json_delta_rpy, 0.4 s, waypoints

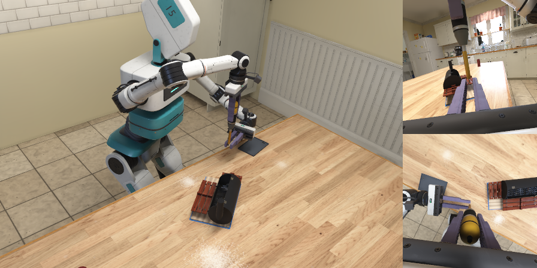R 435 -2 274, 0 0 -100, 0 -100 0, 36. L 431 8 116, 0 -100 0, -100 0 0, 16. Base. Camera 935 -1310 1094, -37 75 -55, 88 48 6

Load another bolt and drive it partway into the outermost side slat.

{"right": {"position": {"x": -0.9, "y": -2.8, "z": 13.5}, "rotation": {"roll": 0.1, "pitch": 0.0, "yaw": -0.1}, "grip": 0.20}, "left": {"position": {"x": -0.1, "y": 0.0, "z": 0.1}, "rotation": {"roll": -0.1, "pitch": -0.1, "yaw": 0.0}}}
